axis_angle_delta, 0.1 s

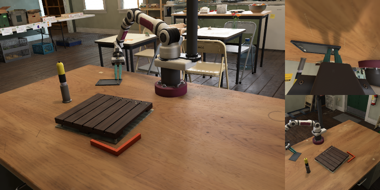R 10 -376 20, 57 42 -71, -59 81 0, 12. Camera 1049 673 506, -71 -59 -38, -62 78 -7

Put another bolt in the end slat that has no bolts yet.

position: 0.0 0.1 -0.4; rotation: 0.06 0.04 -1.00 0.7
